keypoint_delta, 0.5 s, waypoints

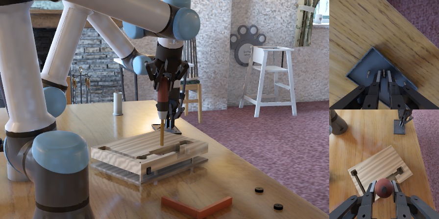R 2 253 1467, -12 88 45, 97 0 25, 33. L 29 497 1946, -1 100 0, 83 1 -56, 12. Camera 525, 0 22 98, 100 -2 0

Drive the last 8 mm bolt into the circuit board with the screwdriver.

R499499500512500502493500497 L504488507501500498501500498
